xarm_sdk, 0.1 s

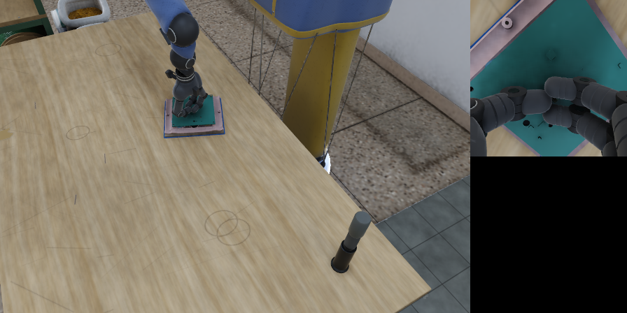R 551 125 811, -9 -19 -98, -92 -36 15, 0, tips 0 -9 157, 15 5 159, -15 5 159. Base. Camera 895 1080 1696, -32 -58 -75, -88 48 1
arm.set_servo_cartesian([551.1, 124.9, 810.7, 171.2, -8.0, -67.2])
arm.set_gripper_position(0)
arm.move_thumb(0.0, -8.6, 157.3)
arm.move_index(15.2, 5.3, 159.2)
arm.move_middle(-15.2, 4.9, 159.0)
base.move(0.0, 0.0, 0.0)

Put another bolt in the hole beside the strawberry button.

arm.set_servo_cartesian([551.0, 124.8, 810.5, 171.2, -8.0, -67.1])
arm.set_gripper_position(1)
arm.move_thumb(0.0, -11.6, 157.3)
arm.move_index(15.2, 9.3, 159.2)
arm.move_middle(-15.2, 9.9, 159.0)
